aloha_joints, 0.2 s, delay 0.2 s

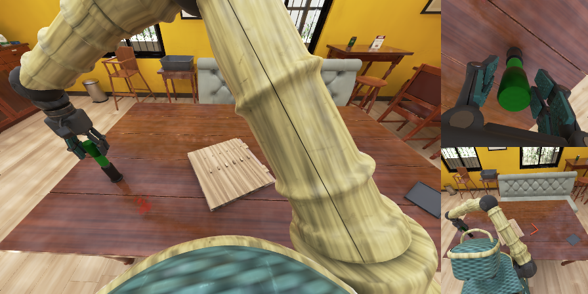R joints 138 -16 58 84 -31 -63 66, 590 357 177, 0 0 -100, -6 100 0, 58. Torso joints 455. Base. Camera 131 -16 548, 71 -14 -69, -20 -98 0
[2.405, -0.271, 1.005, 1.462, -0.540, -1.101, 1.152, 0.52, 0.455, 0.000, 0.000, 0.000]

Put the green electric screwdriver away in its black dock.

[2.431, -0.256, 1.032, 1.428, -0.524, -1.163, 1.138, 0.52, 0.456, 0.000, 0.000, 0.000]
